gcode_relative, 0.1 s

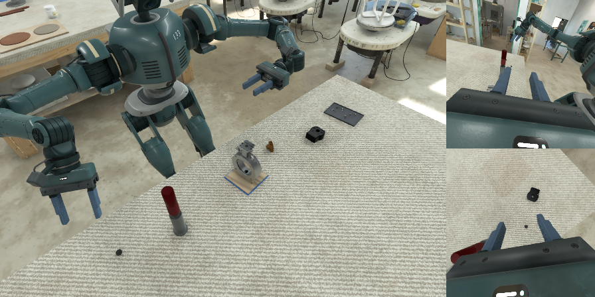R 483 -467 266, 44 -23 -87, -47 -88 0, 66. L 430 132 318, -1 -100 -9, -100 1 0, 40. Base. Camera 974 -388 836, -56 40 -73, 63 78 -5

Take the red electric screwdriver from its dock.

M100 (base) 0.0 14.3 0.0
